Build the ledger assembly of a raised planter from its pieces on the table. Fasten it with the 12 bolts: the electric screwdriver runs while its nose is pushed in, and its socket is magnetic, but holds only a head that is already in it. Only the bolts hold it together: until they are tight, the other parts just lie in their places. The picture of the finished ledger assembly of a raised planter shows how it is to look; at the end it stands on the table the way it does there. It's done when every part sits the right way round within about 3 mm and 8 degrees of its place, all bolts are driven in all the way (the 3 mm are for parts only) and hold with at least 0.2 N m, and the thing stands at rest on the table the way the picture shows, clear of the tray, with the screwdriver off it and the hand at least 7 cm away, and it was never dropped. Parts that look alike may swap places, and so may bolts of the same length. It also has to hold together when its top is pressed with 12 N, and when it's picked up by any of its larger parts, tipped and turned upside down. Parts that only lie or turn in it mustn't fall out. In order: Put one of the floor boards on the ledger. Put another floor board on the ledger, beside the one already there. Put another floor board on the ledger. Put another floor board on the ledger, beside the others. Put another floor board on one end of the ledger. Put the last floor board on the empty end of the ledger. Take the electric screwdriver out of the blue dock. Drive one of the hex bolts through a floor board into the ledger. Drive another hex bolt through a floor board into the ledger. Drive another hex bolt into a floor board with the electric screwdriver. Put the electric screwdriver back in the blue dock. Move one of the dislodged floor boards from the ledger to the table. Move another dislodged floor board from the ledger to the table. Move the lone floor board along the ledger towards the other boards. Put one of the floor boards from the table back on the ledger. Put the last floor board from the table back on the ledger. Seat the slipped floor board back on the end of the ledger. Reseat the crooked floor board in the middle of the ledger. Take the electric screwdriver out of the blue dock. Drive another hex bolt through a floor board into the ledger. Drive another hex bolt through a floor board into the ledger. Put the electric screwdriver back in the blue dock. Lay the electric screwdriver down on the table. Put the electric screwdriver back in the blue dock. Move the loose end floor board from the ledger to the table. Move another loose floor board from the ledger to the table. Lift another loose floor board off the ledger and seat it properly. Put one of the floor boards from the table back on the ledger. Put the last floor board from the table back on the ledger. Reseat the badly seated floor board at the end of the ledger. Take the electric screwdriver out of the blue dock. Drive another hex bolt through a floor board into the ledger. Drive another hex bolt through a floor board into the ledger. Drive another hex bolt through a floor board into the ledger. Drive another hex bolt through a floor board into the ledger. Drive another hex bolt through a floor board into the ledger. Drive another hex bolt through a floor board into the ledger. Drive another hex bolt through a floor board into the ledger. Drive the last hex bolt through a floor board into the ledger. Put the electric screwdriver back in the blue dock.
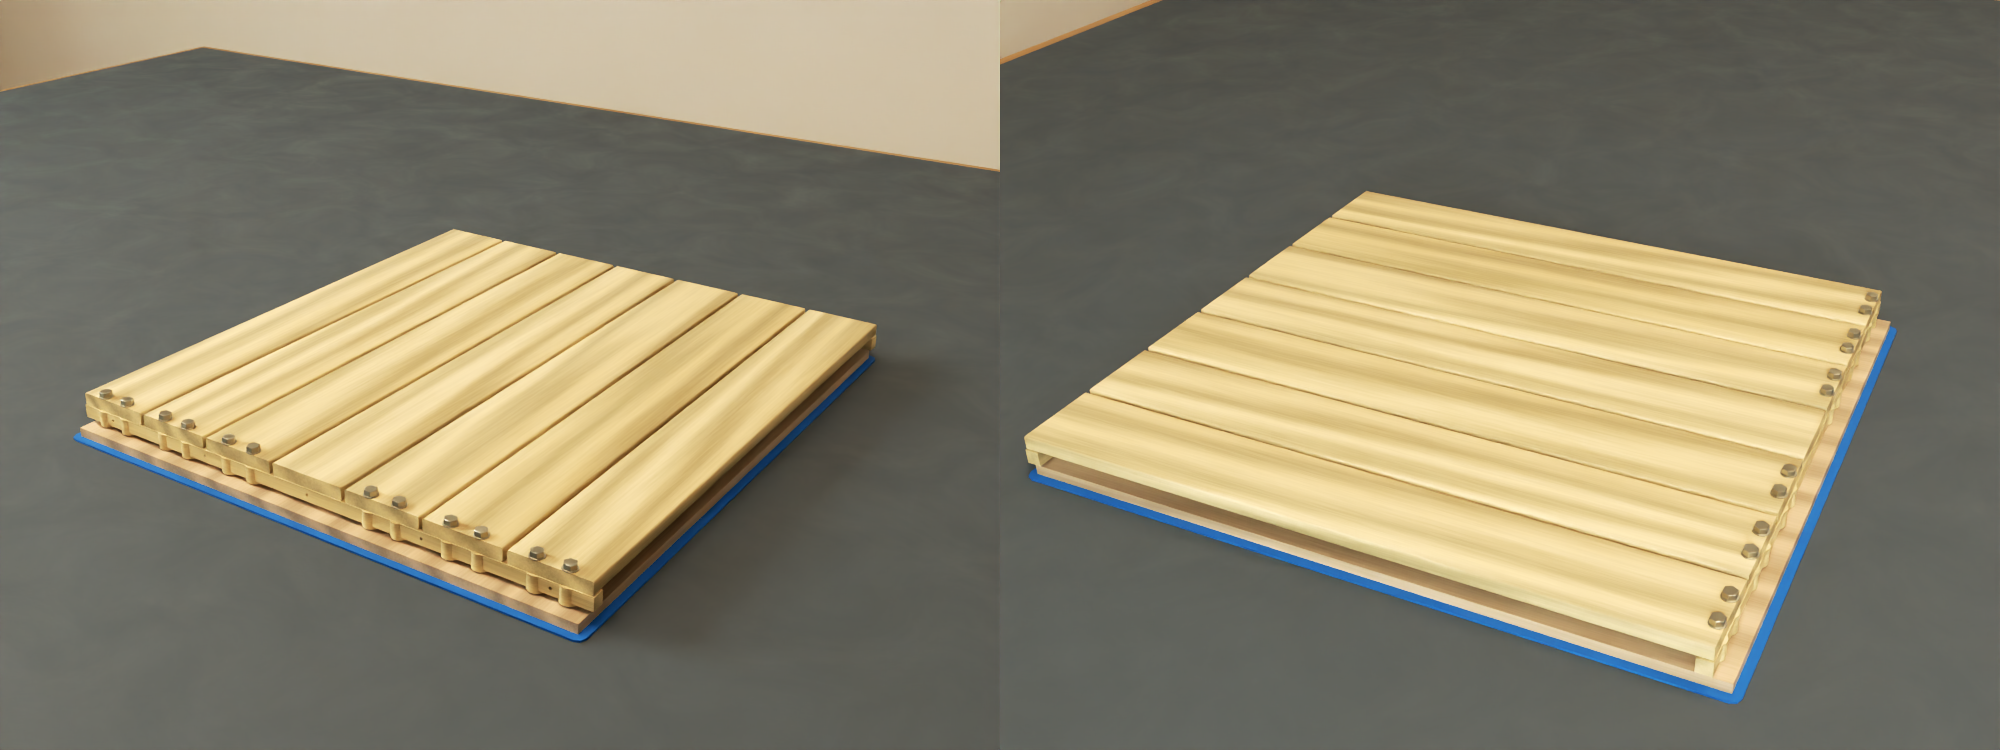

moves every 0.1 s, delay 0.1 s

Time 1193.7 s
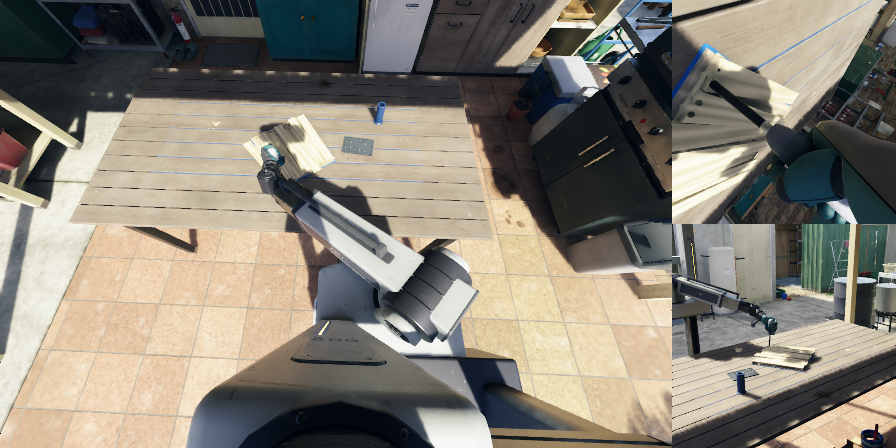C568 R445684403550528582414531541000t535564602i519531575m506529574r492525570l479527568e461650337

hold
Ri501501483
hold
hold
hold
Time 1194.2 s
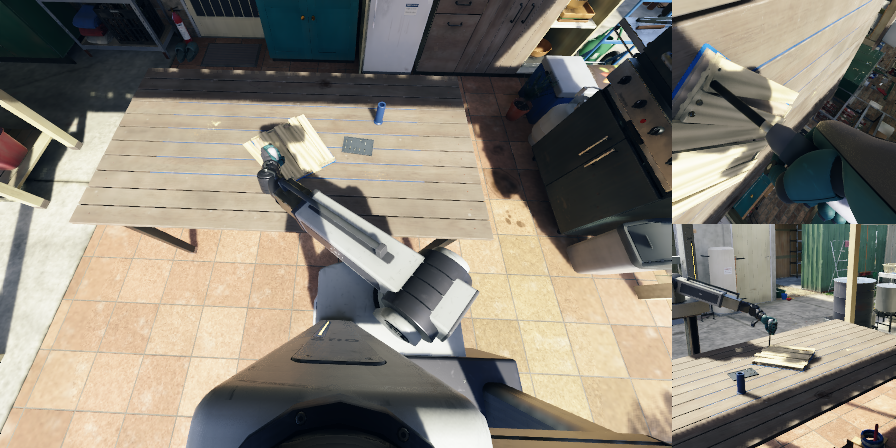C568 R445684403550528582414531541000t535564602i519531575m506529574r491525570l479527568e461650337

Rr500504485
Rl503501485
Ri501501482
hold
Rm501503486
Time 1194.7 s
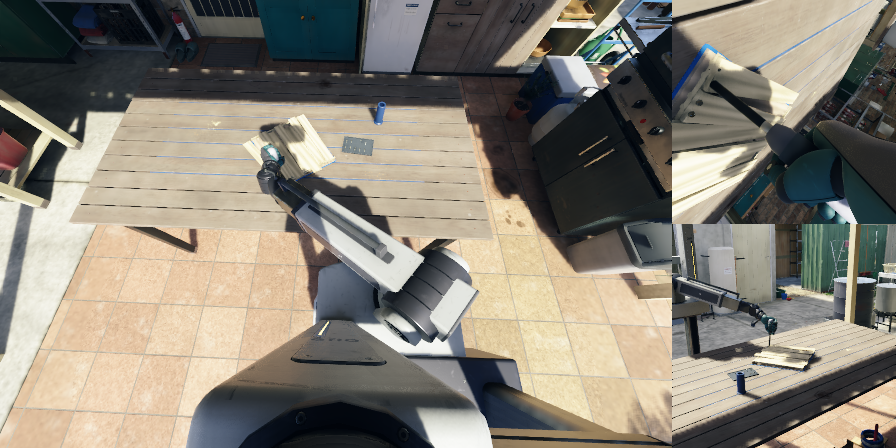C568 R445684403550528582414531541000t535564602i519531575m506529574r491526570l479527568e461650337

hold
hold
hold
Rr501503484
hold
Ri502501482m500502486
Rl504501485
hold
hold
hold
Rr500503484
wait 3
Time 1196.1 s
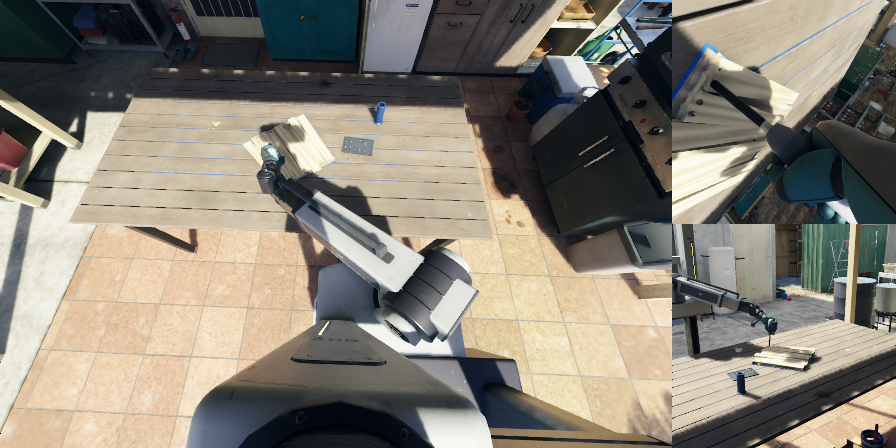C568 R445684403550528582414531541000t536564602i519531575m506529574r492526570l479527568e461650337

hold
Ri501501482m500502487
hold
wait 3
R501509507
R502507507496505502500
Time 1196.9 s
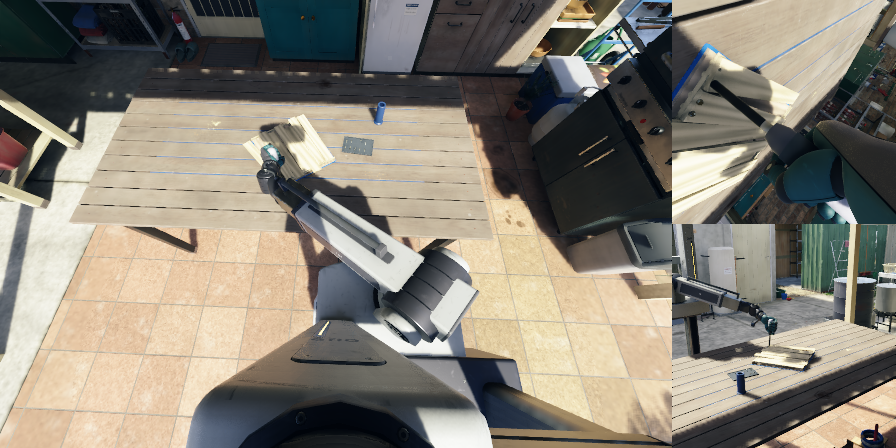C568 R445684403550528582414531541000t536564602i519531575m505529574r492526570l479527568e461650337

R503506507497505502500
R503506506498504501500i501500482
R503505506
Rr499503484
hold
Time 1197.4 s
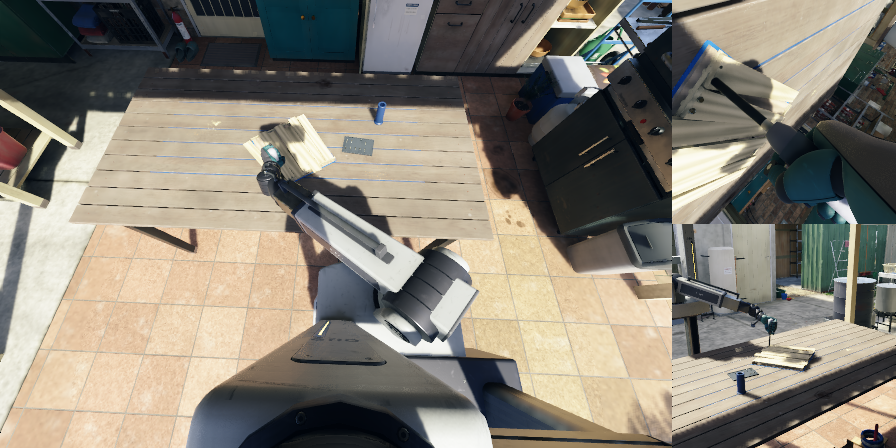C568 R446684402551525583415531543000t536564602i519531574m506529573r492526570l479527568e461651335

hold
Rt498502499
R503506507496504503500l503501486
R504506506497504502500m500501488
hold
R504507505498503502500
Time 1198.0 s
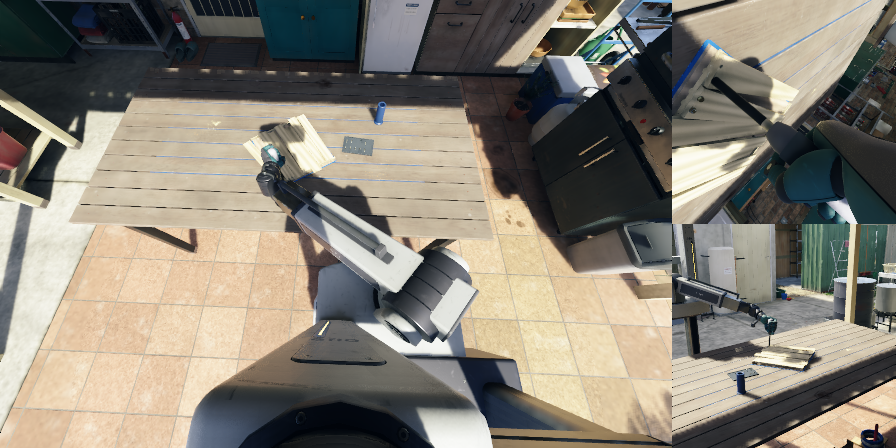C568 R446684402551524583415531544000t536564602i519531574m506529573r492526570l479527568e461651335

Rm500501489
R504507505497503501500
Rt499501500
hold
hold
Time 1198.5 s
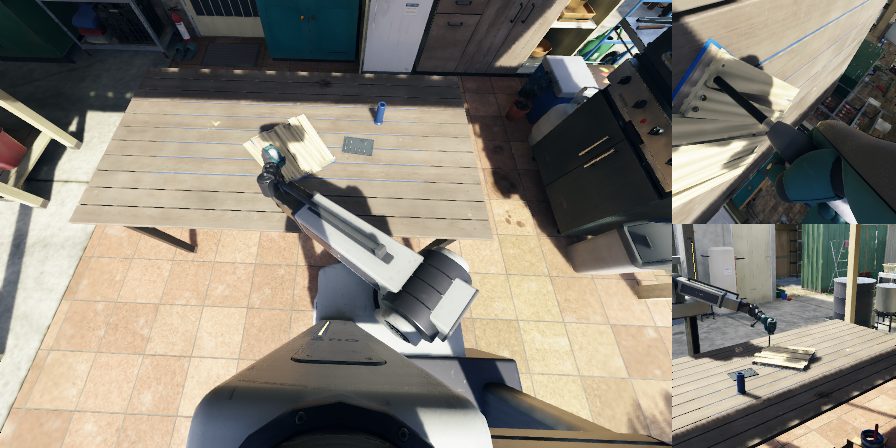C568 R447683401551524582415530544000t536564602i519531574m506529573r491526570l479527568e461651334

Rm500501490
R503506505499502501500
R504506505r500503483
R505506505499503501500
R505506506
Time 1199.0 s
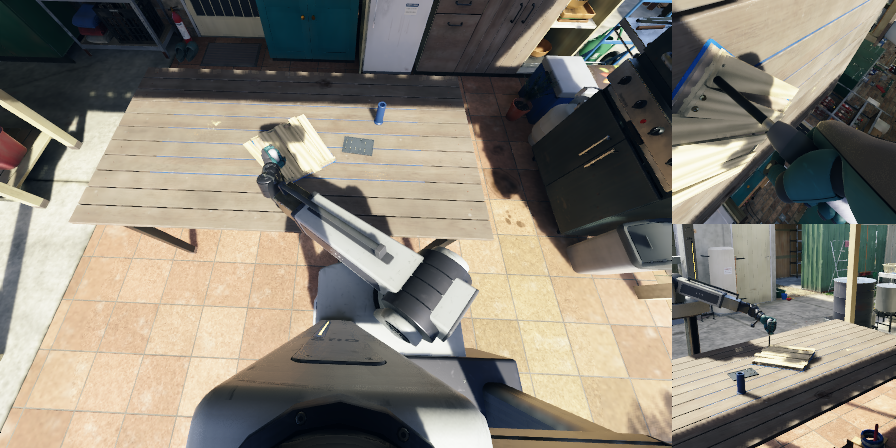C568 R447683401552522583416530545000t536564602i519531574m506529573r492526569l479527568e461652333

R504506506498502501500l503501485
Rm499500491
hold
hold
hold
R504505504499502501500m500500492
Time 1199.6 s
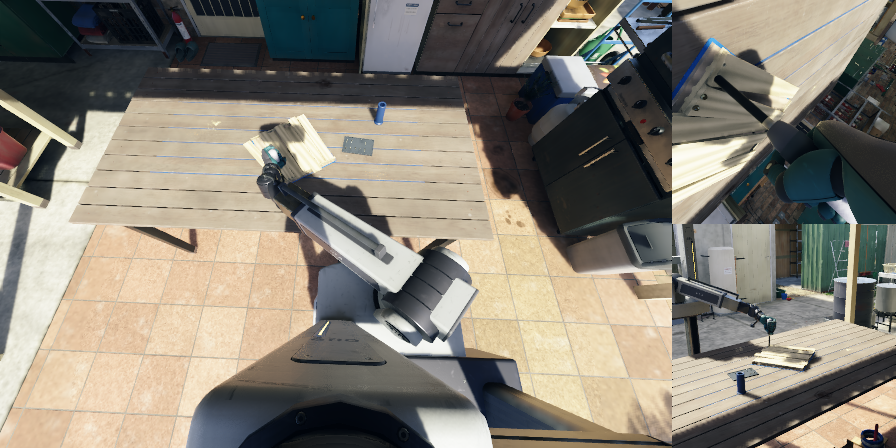C568 R447683401552522583416530545000t536564602i519531573m505529573r492526569l479527568e462652333

R503504502500502500500i500501484
R502503500501502500500
R501503500501502500500
hold
Rm500500493
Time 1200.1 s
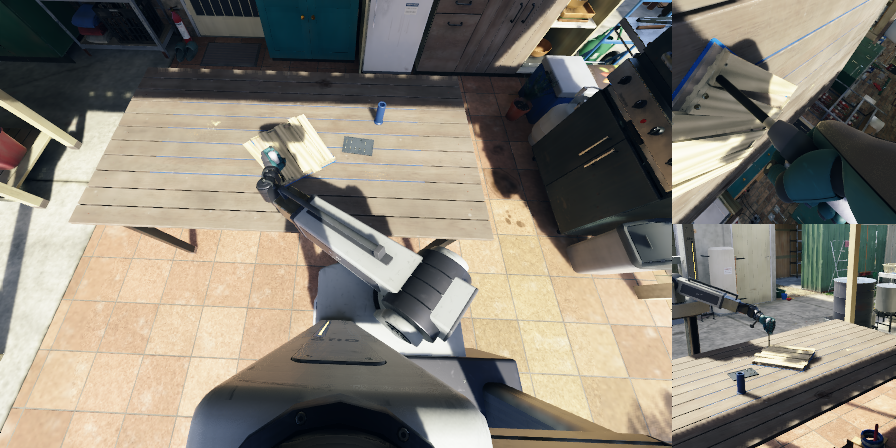C568 R447682399552517583416529547000t536564602i519532573m505529573r492526569l479527568e461653331

R502504504i501500484
hold
Ri501500485
R501503503498502500500
R501502502499502500500m500500494
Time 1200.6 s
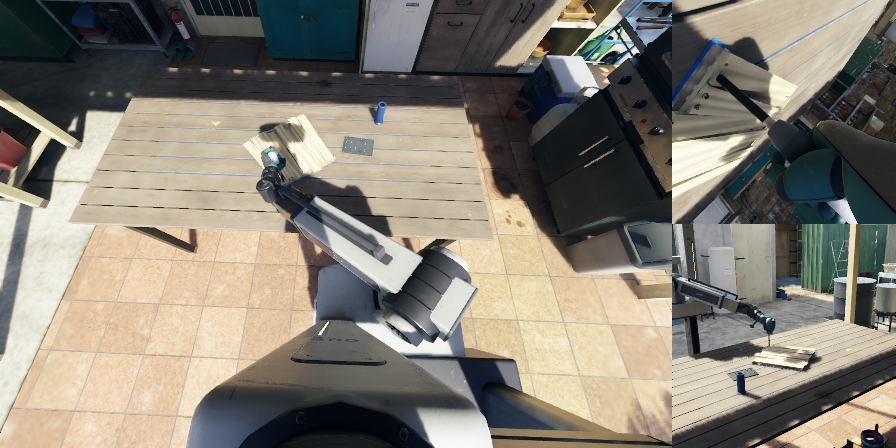C569 R447684399552517584416529547000t536564602i519531573m505529573r492526569l479527568e461655331

R502501501500502500500
R502501500500502500500
Rl502501485
R502502502
Ri502500486m500500495
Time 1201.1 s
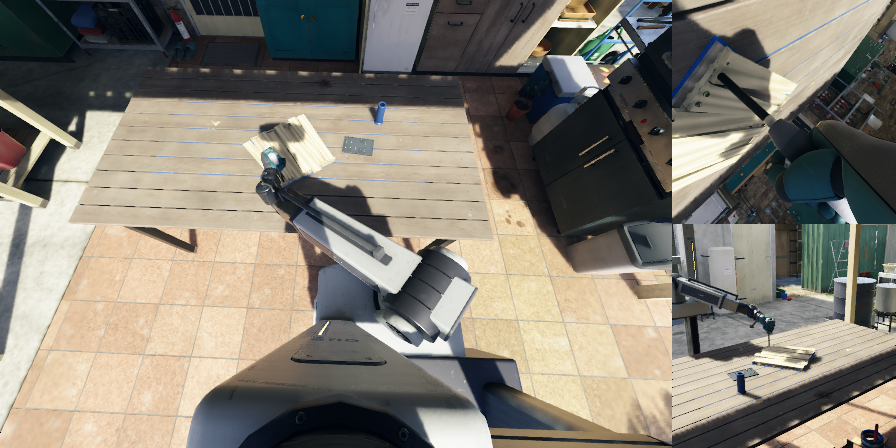C568 R448681402553514584417528547000t536564602i519532573m506529573r492526569l479527568e462653333

Rt498501499
hold
R501502502499501501500t498501500
R501502501
R501502500500501500500m500500496l503501485
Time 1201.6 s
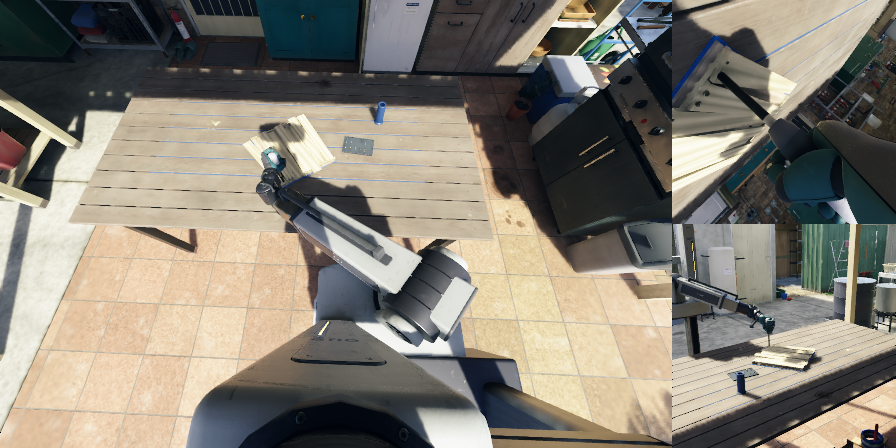C569 R448683397553514584417528548000t536564602i519531573m506529573r492526569l479527568e462655329

R501502500i501499487
R500501500500501500500
R500502500r499503484
Rm499500496
hold
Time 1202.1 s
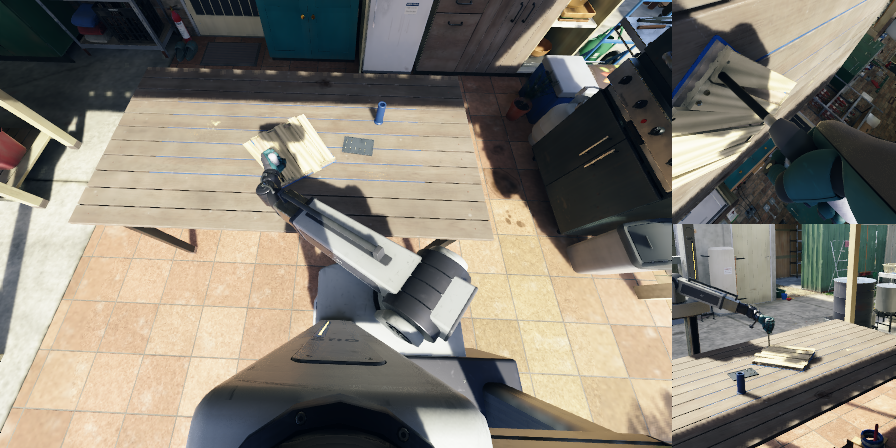C568 R448681401553513584417527548000t536564602i519531573m506529573r492526569l479527568e462654332

R500502501m499500497
R500501501
R500500500i501499488l503500484
R500500500
R500500500500501500500
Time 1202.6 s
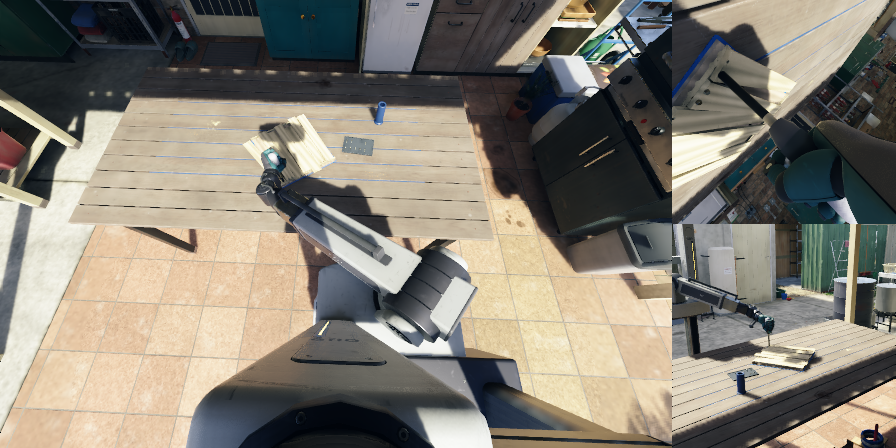C569 R448682397553513584417527549000t536564602i519531573m505529573r492526569l479527568e462655328

R500500500m500499497
hold
hold
Rt497502499i501499489m500500498
hold
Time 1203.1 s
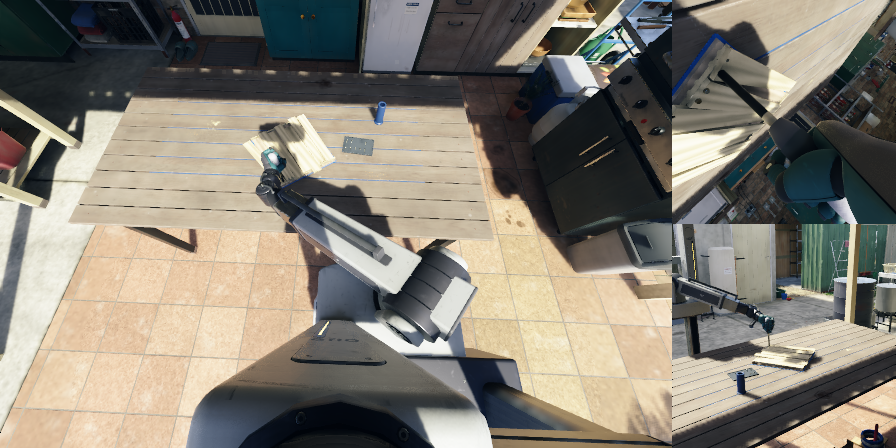C568 R448680401553512584417527549000t536564602i519531573m505529573r492526569l479527568e462654332

R500501500500500500500
R500500500t497502499
hold
R501500501t496502499
hold
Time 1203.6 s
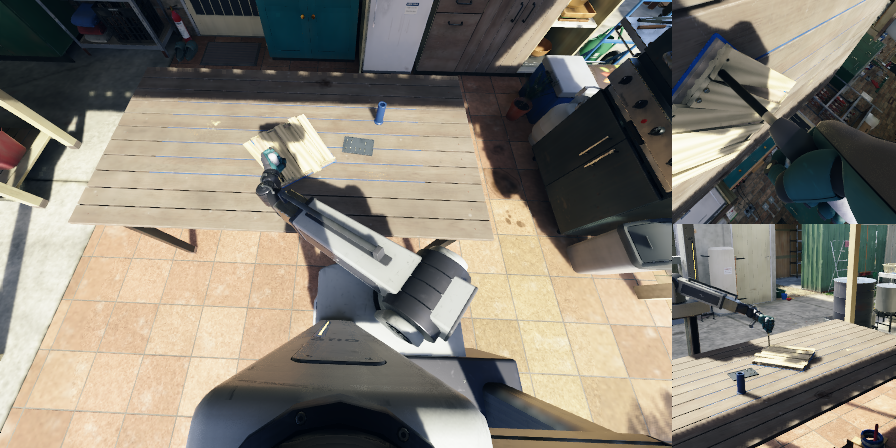C568 R448680401553512584417527549000t535565602i519531573m505529573r492526569l480527568e462653332

Ri500499490
Rt496502499
Rm501500498
Rt497503499i501498490
hold
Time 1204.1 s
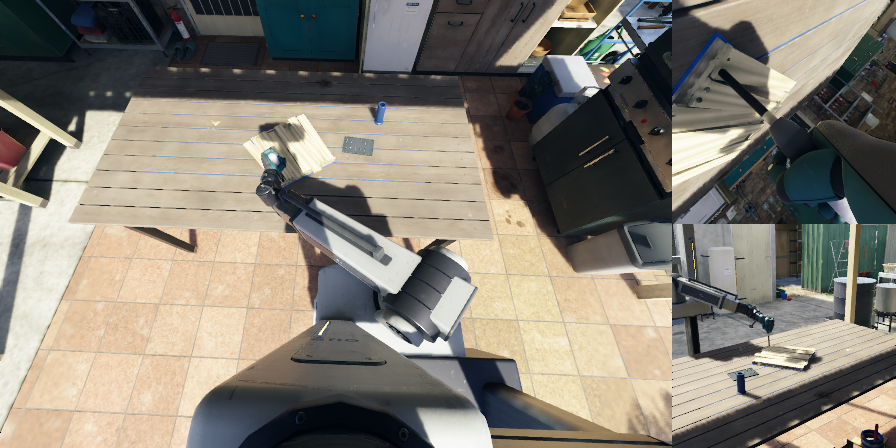C568 R448680401553512584417527549000t534565602i518532573m506529573r492526569l480527568e462653332

Rm500500499
R500500500i502498491
R500499500501501501500l504501483
hold
R501499500500500500500
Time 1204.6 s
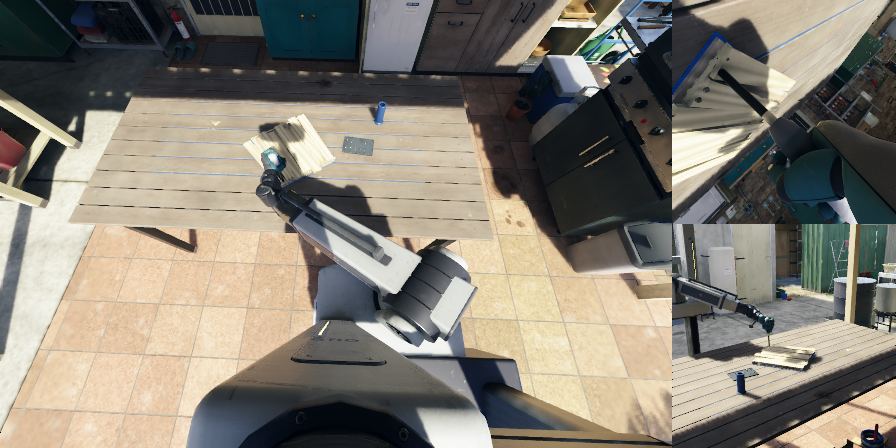C568 R448680401553511584417527549000t534565602i519531573m506529574r492526569l480528568e462654331

Rr498503484
Rl503500483
hold
Rm499500499
Rt498503499i502499491r499503484
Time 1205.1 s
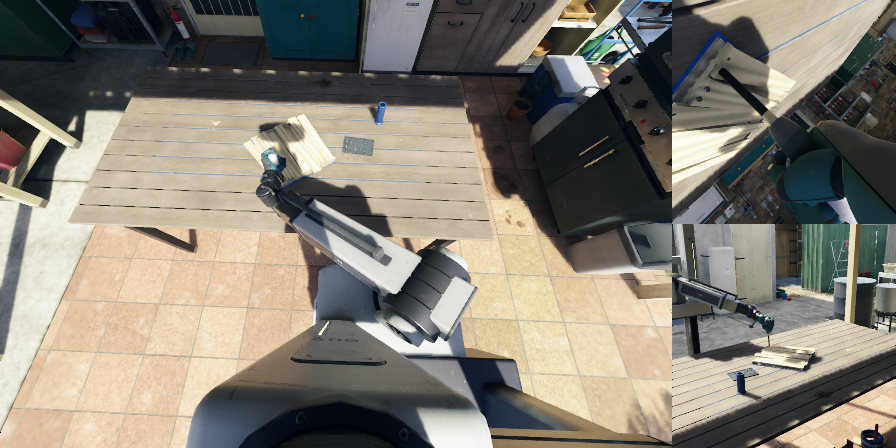C568 R448680400553510584417527549000t534565602i519531573m506529574r491526569l480527568e463654331

R500500501
Ri502499492
R501499501l502500484
Rt497504498
hold
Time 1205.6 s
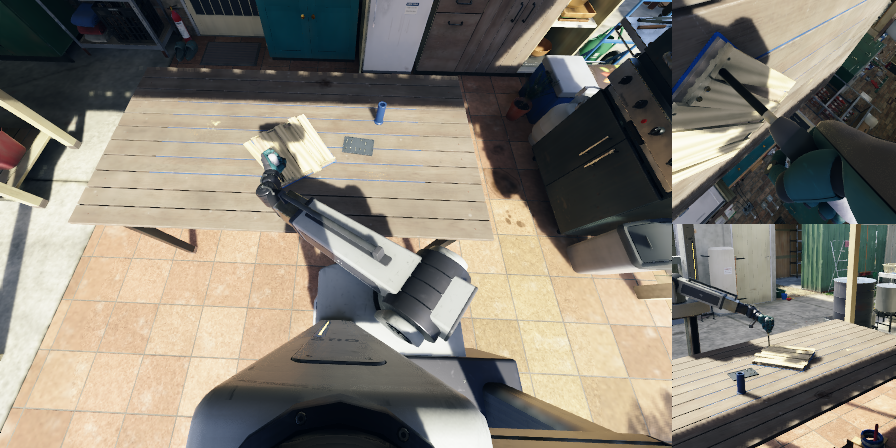C568 R448680400553511584417527549000t535565602i519531573m505529574r491526569l480527568e462654331

Rm501500499l503501484
hold
Rt497504497
hold
hold
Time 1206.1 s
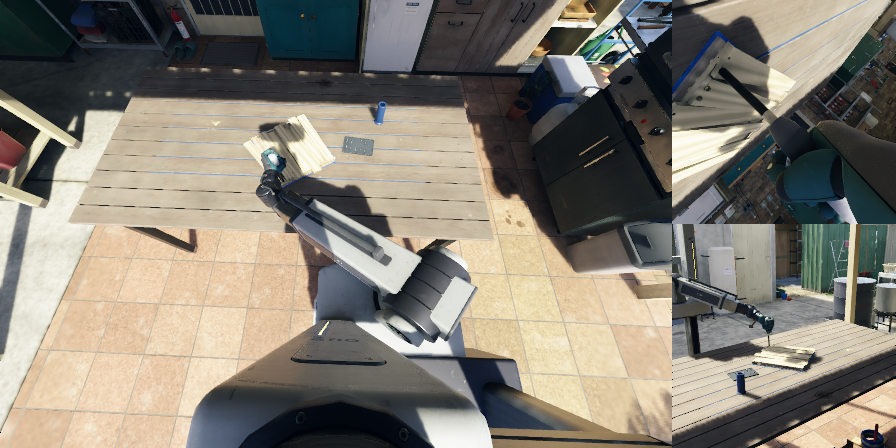C568 R448680400553510584417527549000t535566601i519531573m506529574r491526569l480527568e463654331

hold
Rm500501499
Ri502499493
Rt498503499
Rr500503484
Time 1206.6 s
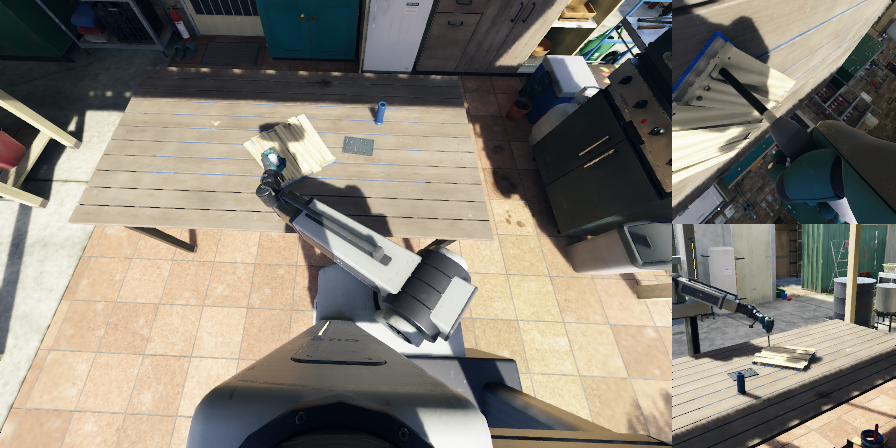C568 R448680400553510584417527549000t535566601i519531573m506529574r492526569l480527568e463654331

hold
Rm499500499
Rt498503498
hold
Ri501499493m500499499r499503484
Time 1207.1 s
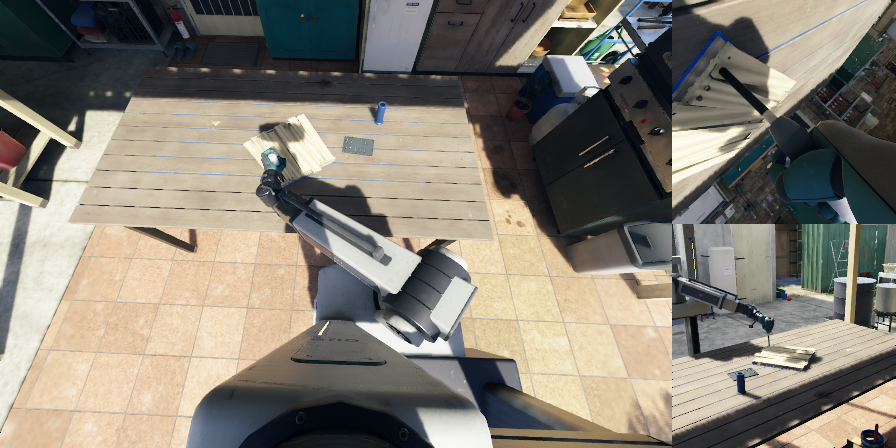C568 R448680400553510584417527549000t536565601i519531573m505529574r492526569l480527568e462654331

hold
hold
hold
hold
Rt498502499l502500484
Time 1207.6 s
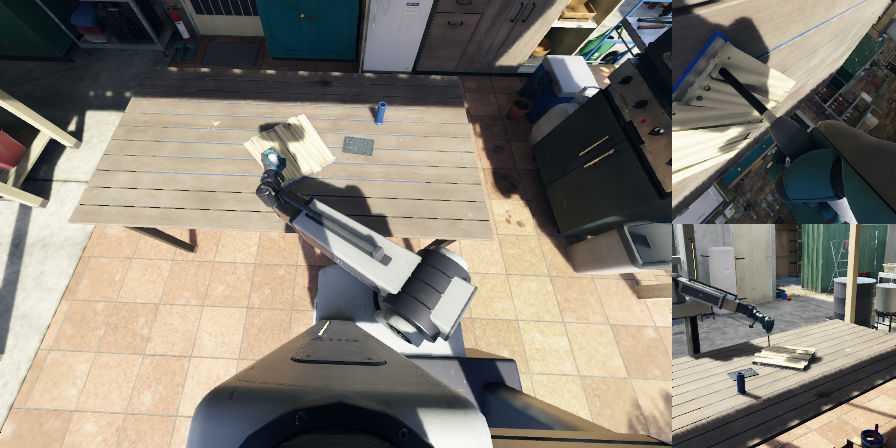C568 R448680400553510584417527549000t536566601i519531573m505529574r492526569l480527568e463654331

hold
hold
Rr499503484
Rm501500500
hold
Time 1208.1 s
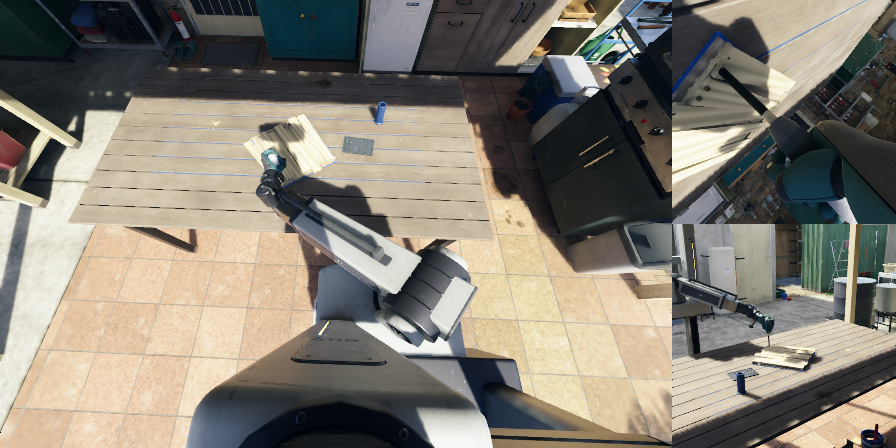C568 R448680400553511584417527549000t536565601i519531573m505529574r492526569l480527568e462654331

Rt499503499i500499494
hold
hold
hold
hold
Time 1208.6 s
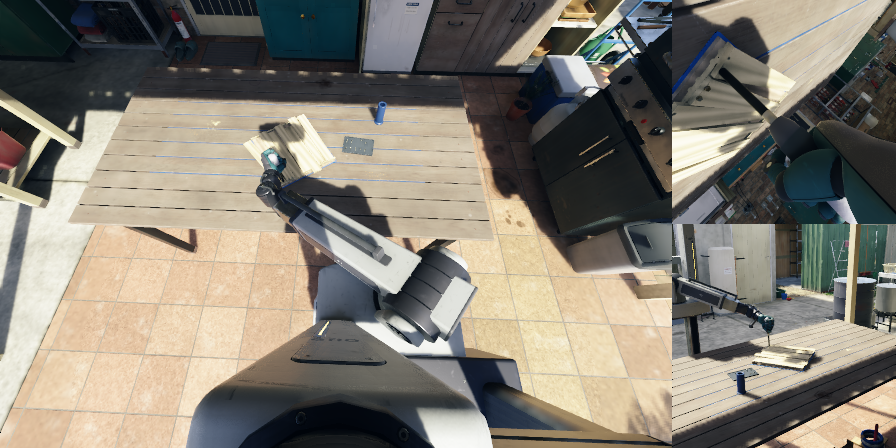C568 R448680400553511584417527549000t537565602i519531573m506529574r492526569l480527568e463654331

Rm499500499
hold
hold
hold
Rl503501484
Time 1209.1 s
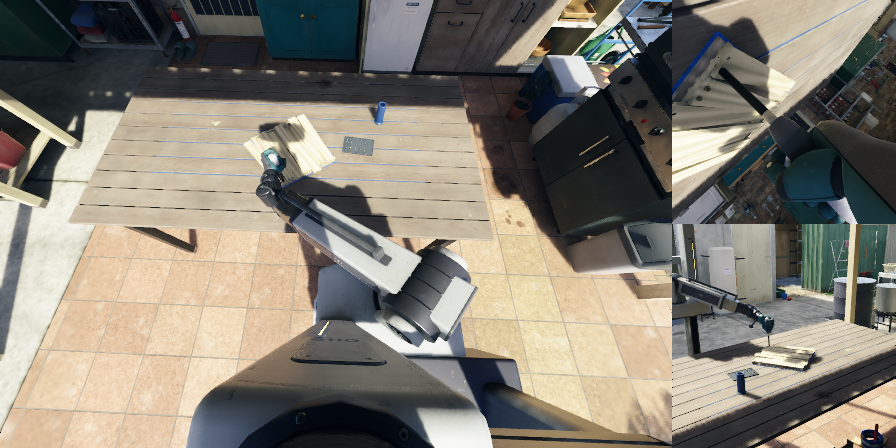C568 R448680400553511584417528549000t537565602i519531573m505529574r492526569l480527568e462654331

Rt498503498
hold
hold
hold
Ri501499495
